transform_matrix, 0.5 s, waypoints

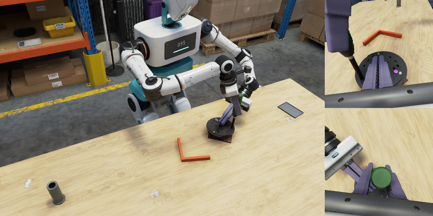R 529 33 163, 26 30 -92, 75 -67 0, 30. L 479 -1 69, 14 -90 -42, -99 -15 -1, 3. Base. Camera 1021 -776 927, -61 46 -65, 60 80 0
right matrix: 0.613 0.745 0.262 0.529 0.684 -0.667 0.296 0.033 0.396 -0.002 -0.918 0.163; gripper: 0.030
left matrix: 0.049 -0.989 0.138 0.479 -0.412 -0.146 -0.899 -0.001 0.910 -0.012 -0.415 0.069; gripper: 0.003
base: 0.000 0.000 0.000

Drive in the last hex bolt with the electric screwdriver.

right matrix: 0.621 0.740 0.259 0.530 0.679 -0.673 0.292 0.032 0.391 -0.005 -0.920 0.153; gripper: 0.000
left matrix: 0.059 -0.990 0.130 0.478 -0.433 -0.143 -0.890 0.000 0.899 -0.004 -0.437 0.058; gripper: 0.007
